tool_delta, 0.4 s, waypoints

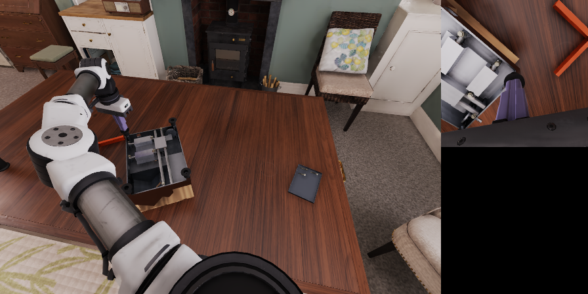R -364 518 568, 1 100 0, -96 1 29, 0. Base. Head 11 48. Camera 686, 0 74 67, 100 0 0

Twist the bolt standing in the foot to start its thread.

R500500505500500500501 B500500500
